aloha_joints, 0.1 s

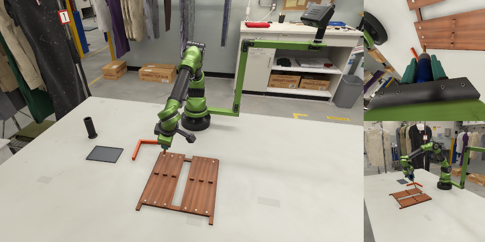R joints -9 33 -13 84 -43 109 53, 383 -47 159, -44 -23 -87, 90 -4 -44, 34. Camera 987 174 691, -80 -21 -56, -24 97 -2
[-0.161, 0.575, -0.223, 1.473, -0.745, 1.896, 0.922, 0.36]

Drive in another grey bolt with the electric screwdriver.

[-0.147, 0.448, -0.219, 1.575, -0.675, 1.793, 0.956, 0.26]
